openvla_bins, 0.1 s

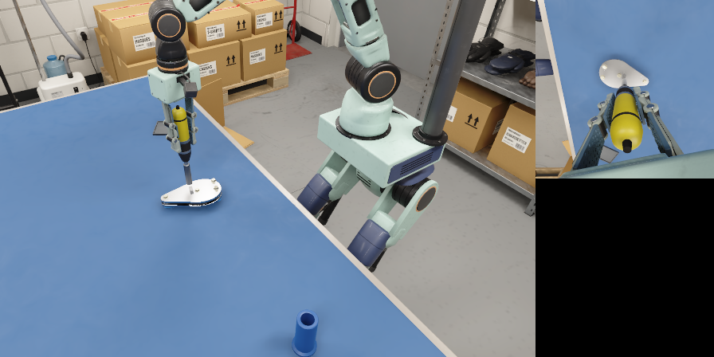R -202 -94 978, -2 77 64, -66 47 -58, 33. Camera 752, 1 -77 -64

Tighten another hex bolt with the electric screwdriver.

138 125 132 128 128 128 1
